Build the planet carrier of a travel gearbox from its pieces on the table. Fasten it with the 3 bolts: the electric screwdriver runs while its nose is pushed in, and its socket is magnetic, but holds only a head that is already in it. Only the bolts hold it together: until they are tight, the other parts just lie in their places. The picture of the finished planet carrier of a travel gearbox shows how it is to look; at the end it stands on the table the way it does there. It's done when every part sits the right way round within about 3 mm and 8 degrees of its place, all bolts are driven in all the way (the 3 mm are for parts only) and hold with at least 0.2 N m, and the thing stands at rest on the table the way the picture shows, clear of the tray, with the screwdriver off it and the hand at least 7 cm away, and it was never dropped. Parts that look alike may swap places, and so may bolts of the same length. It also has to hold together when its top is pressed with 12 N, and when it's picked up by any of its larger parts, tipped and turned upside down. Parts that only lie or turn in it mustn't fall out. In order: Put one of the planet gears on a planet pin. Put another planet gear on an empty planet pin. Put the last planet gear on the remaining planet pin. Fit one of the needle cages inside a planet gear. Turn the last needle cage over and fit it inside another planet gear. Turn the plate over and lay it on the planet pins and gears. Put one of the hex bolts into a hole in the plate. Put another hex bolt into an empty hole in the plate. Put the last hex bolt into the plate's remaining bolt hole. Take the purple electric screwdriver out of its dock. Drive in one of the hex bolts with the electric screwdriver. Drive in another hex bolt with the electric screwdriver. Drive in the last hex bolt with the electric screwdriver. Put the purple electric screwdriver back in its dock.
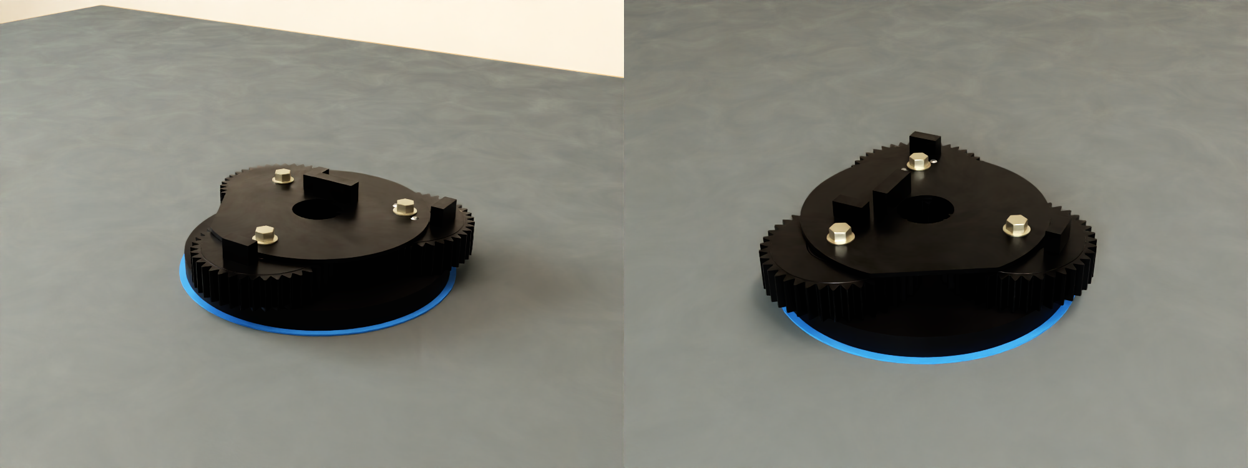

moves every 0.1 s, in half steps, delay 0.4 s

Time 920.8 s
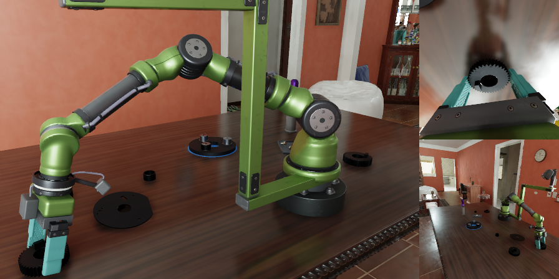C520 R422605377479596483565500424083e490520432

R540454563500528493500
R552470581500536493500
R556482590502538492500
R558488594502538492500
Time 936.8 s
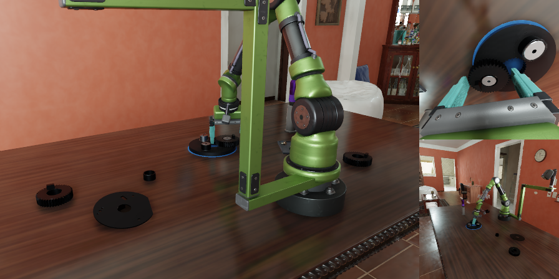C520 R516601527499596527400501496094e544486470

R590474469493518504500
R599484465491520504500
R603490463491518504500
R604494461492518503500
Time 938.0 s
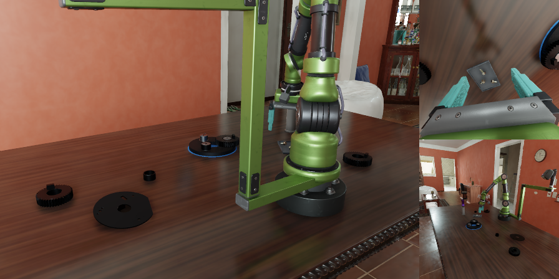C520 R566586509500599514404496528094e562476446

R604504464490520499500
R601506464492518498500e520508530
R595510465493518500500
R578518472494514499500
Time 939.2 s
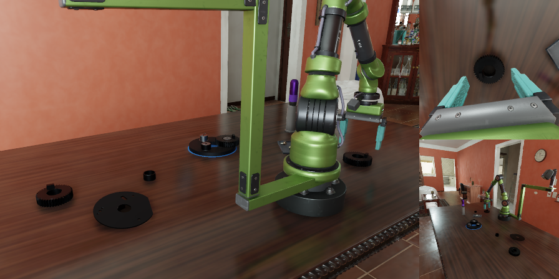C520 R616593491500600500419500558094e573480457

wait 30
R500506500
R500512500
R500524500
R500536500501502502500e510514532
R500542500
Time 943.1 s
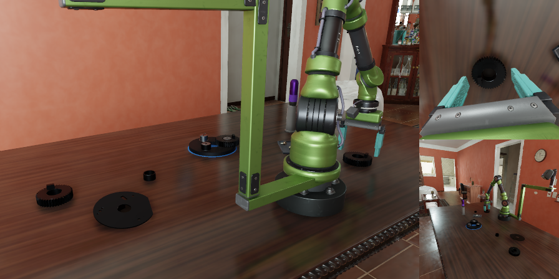C520 R616599491500600500419500559094e575481462

R500504500
hold
R500500500500500500460
R500500500500500500460
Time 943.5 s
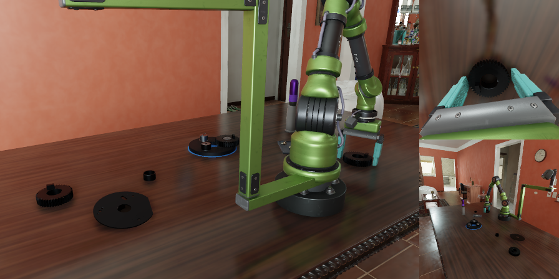C520 R616606491500600500419500559094e578484467

R500500500500500500460
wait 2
R500500500500500500490
R500500500500500500490
R500500500500500500490
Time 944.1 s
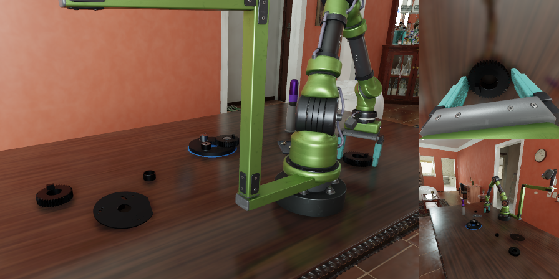C520 R616606491500600500419500559090e578485467

hold
hold
hold
hold
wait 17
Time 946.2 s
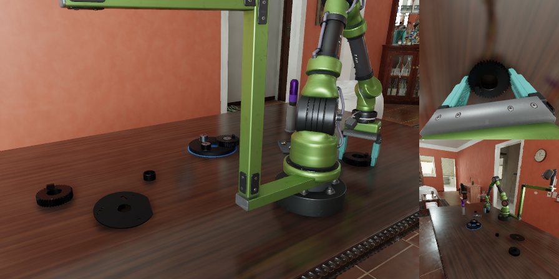C520 R616606491500600500419500559083e578485467

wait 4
R500498500
R500490500
R498476501
R494456502500496500500
R485440503499490498500
R464442507499478498500
R441456513501466497500
R420472517501456497500
R409482518501450497500
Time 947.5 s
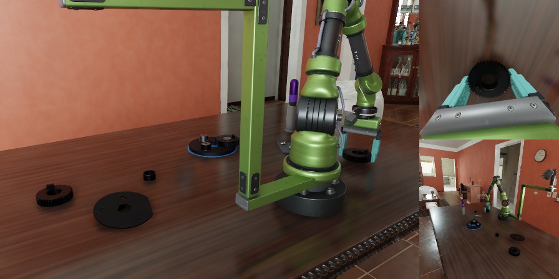C520 R615601491499600500418500558083e576483464

R404488519499446498500
R401488518498444497500
R400490519498444497500
R400490519498444497500
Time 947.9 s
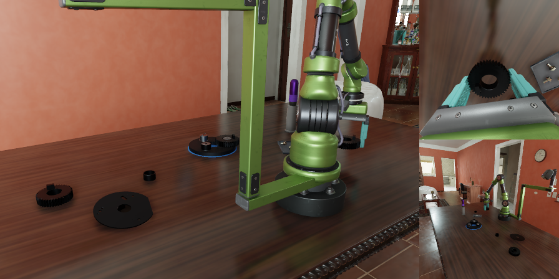C520 R600592494502600500405502532083e566477451

R401490518498444497500
R401492518498444497500
R401494518498444497500
R401496518496446498500
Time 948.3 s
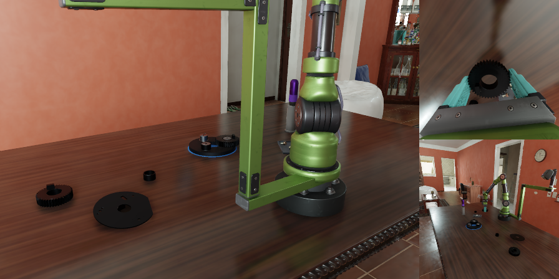C520 R579590498505600500401505489083e562476446

R401496521496446498500
R401494521496444498500
R401494521496444498500
R402496520495444496500
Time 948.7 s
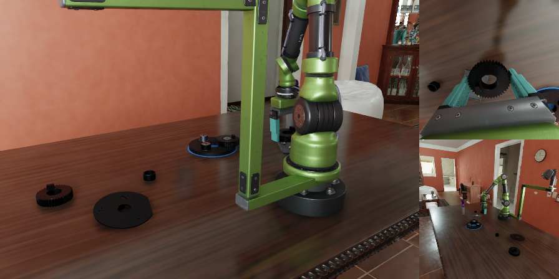C520 R559589501508600501412507453083e559476447

R401498518495444496500
R401498518495446496500
R402498520495446496500
R407500519493448497500
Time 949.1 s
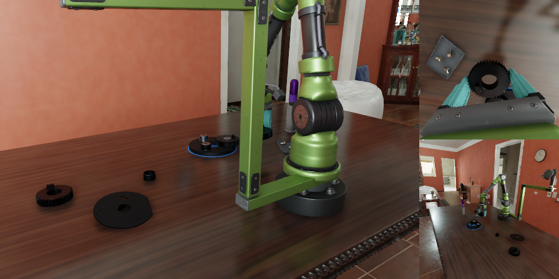C520 R537589505510599501440507421083e553478453

R417502517493454497500
R430504513496460498500
R445512511497468499500
R460518508497478499500
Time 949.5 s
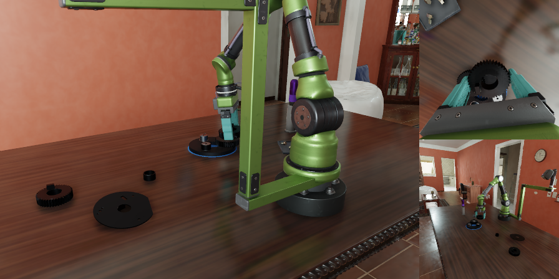C520 R516589509513599501478504403083e545482462

R476520504499488498500
R489516502
R498506501
hold
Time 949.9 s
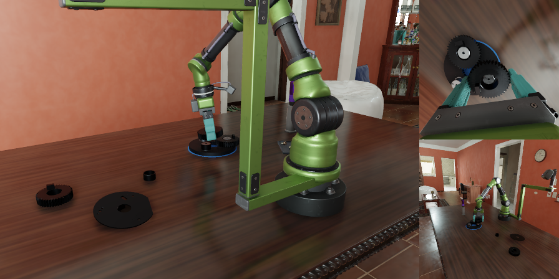C520 R499592512515599501511500401083e536489471

hold
hold
hold
hold
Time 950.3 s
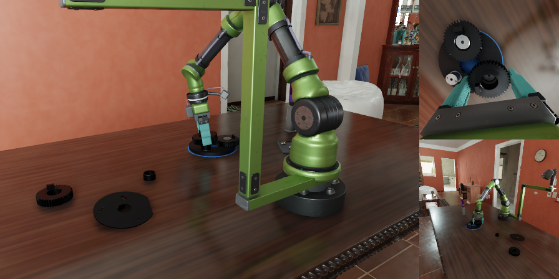C520 R497595513516599502514499401083e534490472

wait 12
R500500500
R498504501501498502500
R498506501
R500504500500500500500
R500502500
R497502499
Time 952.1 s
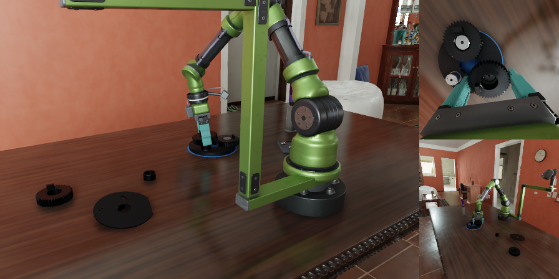C520 R497595513515599502514500401083e534490472

hold
R500500500
R503500501
hold
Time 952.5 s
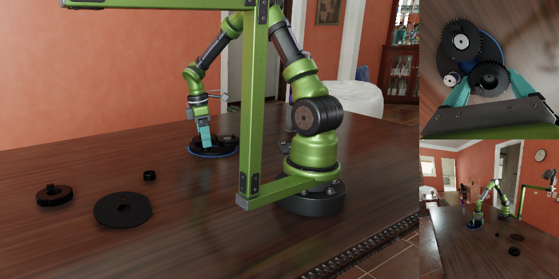C520 R496597513515599502515500401083e534491473

R503496501
R506496501501500502500
R506496501501500504500
R503498501498500508500
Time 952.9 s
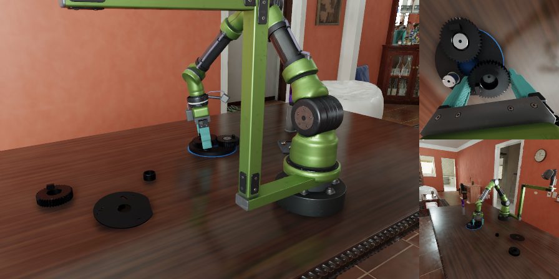C520 R497598513515599502515500401083e533491473

R503498501498500508500
R503498501499500510500
R503498501499500513500
R503498501499500513500
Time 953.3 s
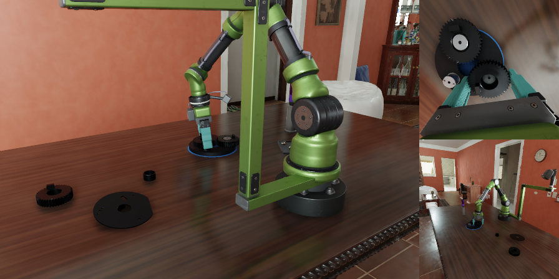C520 R497598513511599501515500401083e535490473

R503500501498500508500
R500500500498500504500
R500502500
R500504500
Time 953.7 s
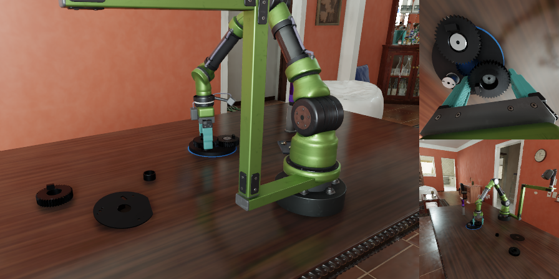C520 R497598513502600501515500401083e538489473

R500506500
R500506500
R500506500
R500506500
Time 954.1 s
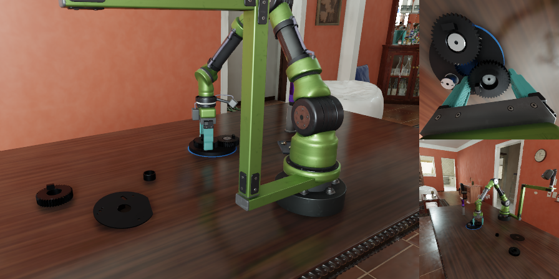C520 R497599513500600499515500401083e540489474

R500504500
R500502500
R500502500
hold
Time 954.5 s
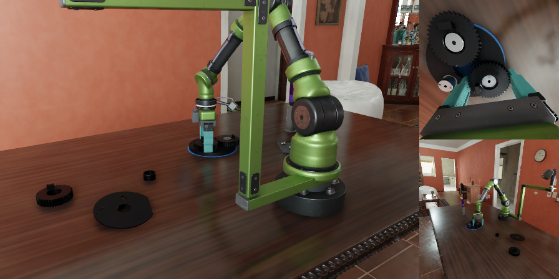C520 R497602513500600499515500401083e539490475

hold
hold
hold
R500502500500500500514
hold
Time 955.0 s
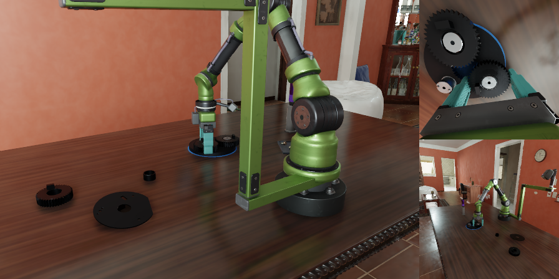C520 R497603513500600500515500401083e539491476

hold
hold
hold
R500502500
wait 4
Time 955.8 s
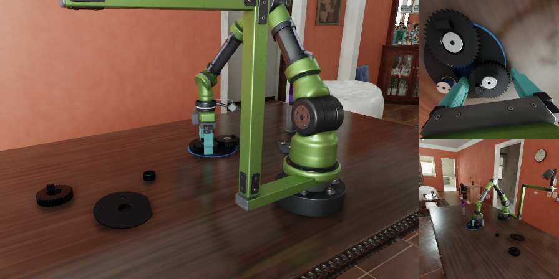C520 R497603513500600500515500401094e539491476

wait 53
R500492500
R500480500
R495462496
R486448490501502502500
R465450473501506502500
R442462452499512503500
R427476441499514503500
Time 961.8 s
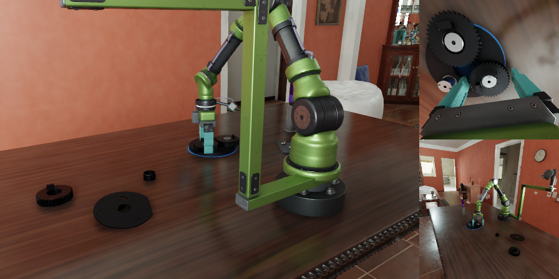C520 R497601513500600500515500401094e539490475

R420486438501514502500
R421490435502514503500
R419492434501514504500
R418490435501514504500
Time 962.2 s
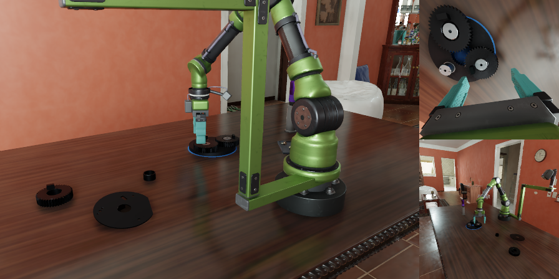C520 R490591507498600500510500401094e539486468

R419492436501514504500
R421494435499514503500
R421494435499514503500
R419496436501514504500
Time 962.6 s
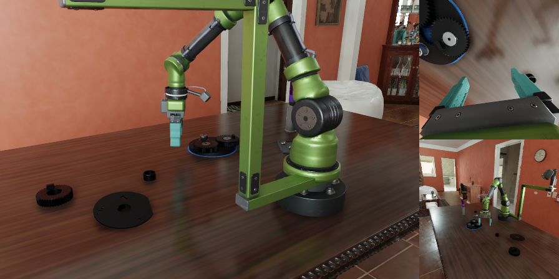C520 R472588493496600501499501400094e532487463

R419498436501514504500
R419500436501514504500
R419498436501514504500
R419498436501514504500
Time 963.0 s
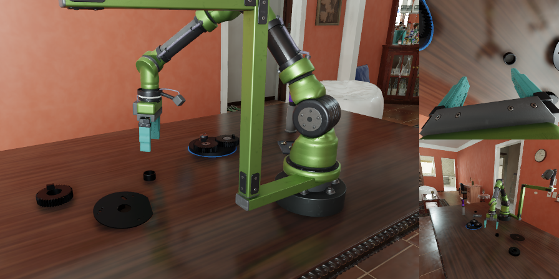C520 R454586478494600502488501401094e522490459

R419500436501516504500
R419502436501514504500
R418502435501514504500
R419504436501514504500
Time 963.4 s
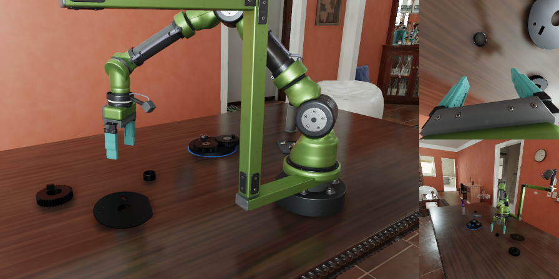C520 R436586464492600504477502403094e511496453

R423506439499514506500
R433514451501512504500
R449522460501508504500
R469524475499504503500
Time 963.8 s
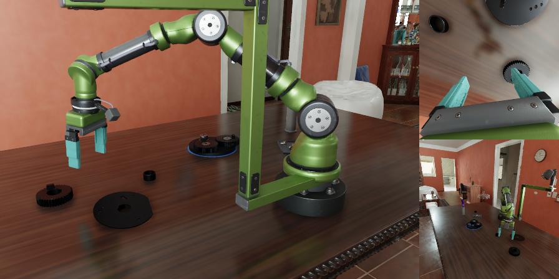C520 R416586447490599505465501407094e496511443

R484522491
R494514499
hold
hold
